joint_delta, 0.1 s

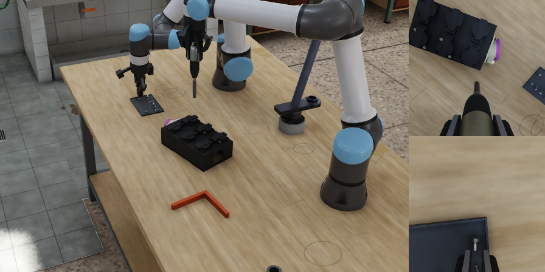R joints -16 6 136 143 98 168, 466 -431 804, -1 -13 -99, -7 -99 14, 10. L joints 51 18 73 91 91 90, 346 -149 1072, 0 2 -100, 62 -78 -2, 34. Camera 1084 1538 1946, -35 -76 -55, -91 41 2

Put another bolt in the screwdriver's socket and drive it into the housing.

R500500500501500500500 L510517472490499525490
